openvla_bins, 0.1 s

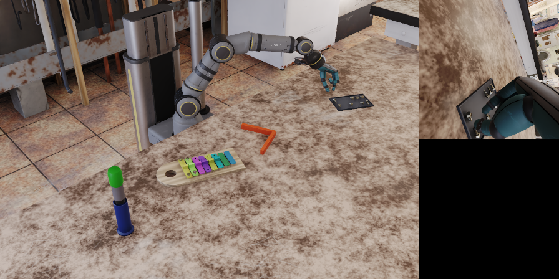R 483 -203 1837, 17 96 22, 93 -23 28, 5, tips 13 27 105, 13 51 106, 5 37 62. Base. Camera 967, -3 -82 -58

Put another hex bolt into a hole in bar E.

128 128 128 128 128 128 16 128 128 128 128 128 128 128 128 128 128 128 128
